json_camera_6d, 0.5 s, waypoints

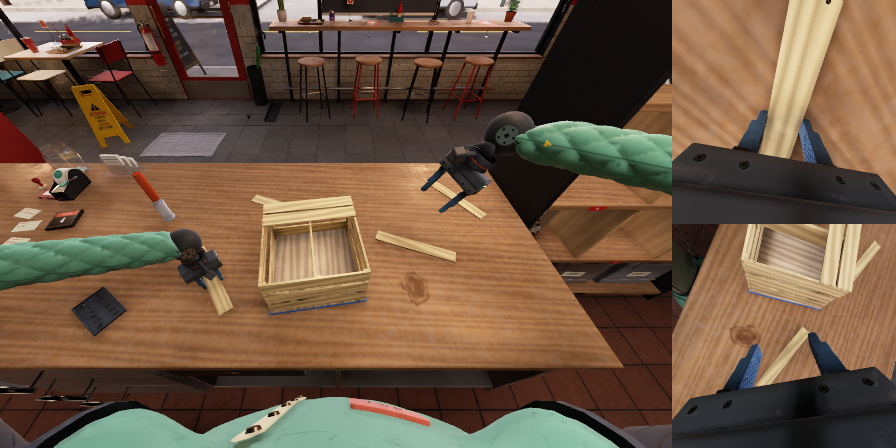R 267 -71 650, -47 58 66, -50 -80 34, 66. L -426 197 830, 0 67 74, -80 44 -40, 45. Base. Head 0 48. Camera 1523, 0 -66 -75
{"right": {"position": [0.267, -0.071, 0.650], "rotation": [-0.727, 0.169, -0.666, -0.497, -0.799, 0.340], "gripper": 0.066}, "left": {"position": [-0.426, 0.197, 0.830], "rotation": [0.599, 0.596, -0.535, -0.801, 0.444, -0.402], "gripper": 0.045}, "base": [0.000, 0.000, 0.000], "head": [0.000, 0.838]}

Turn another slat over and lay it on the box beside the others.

{"right": {"position": [0.188, -0.093, 0.645], "rotation": [-0.454, 0.266, -0.850, -0.525, -0.851, 0.014], "gripper": 0.065}, "left": {"position": [-0.417, 0.169, 0.801], "rotation": [0.584, 0.585, -0.563, -0.810, 0.467, -0.355], "gripper": 0.035}, "base": [0.000, 0.000, 0.000], "head": [0.000, 0.836]}
